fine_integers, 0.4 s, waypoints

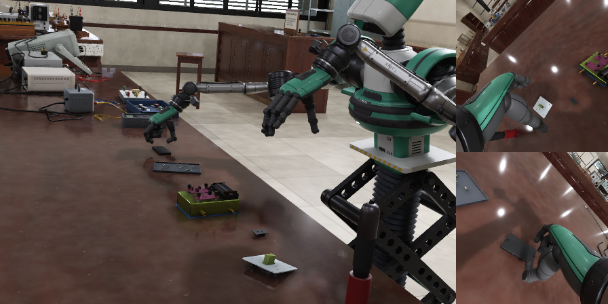R 582 -541 20, 0 0 -100, 100 7 0, 29, tips 16 17 107, 16 78 107, 6 44 74, -10 40 66, -21 39 59. L 519 295 277, 0 0 -100, -100 0 0, 96, tips 15 12 123, 21 -106 124, 4 -106 125, -13 -107 122, -28 -104 102. Base. Camera 1100 1374 540, -36 -89 -26, -93 36 8
58161,-54130,2011,-21402,-22948,-43,2945,1612,1651,10729,1589,7801,10750,636,4391,7372,-970,3996,6581,-2147,3929,5923,51915,29505,27697,22221,-22180,-68,9600,1504,1200,12308,2110,-10567,12423,397,-10621,12529,-1255,-10690,12154,-2813,-10439,10221,0,0,0

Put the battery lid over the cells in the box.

58232,-53944,-854,-21408,-22939,-29,2905,1606,1630,10734,1628,7755,10778,636,4403,7358,-975,4010,6515,-2128,3929,5926,51914,29524,27689,22218,-22204,-63,9600,1501,1198,12309,2112,-10566,12423,396,-10620,12530,-1257,-10690,12154,-2814,-10438,10221,1,-9,0
